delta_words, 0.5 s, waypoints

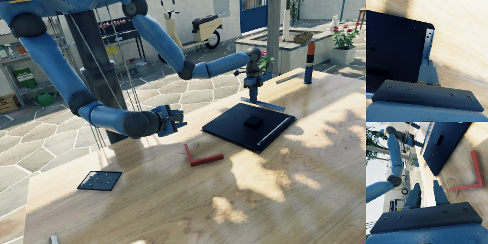R -72 391 723, 50 41 76, 19 81 -56, 33. L 279 525 1068, 0 100 0, 74 0 67, 1. Base. Camera 1342, -8 49 87, 99 16 0

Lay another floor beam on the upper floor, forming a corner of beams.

R right 0 tipaway 0 L right 7 down 21 near 20 tipaway 0 close 1 B500500500
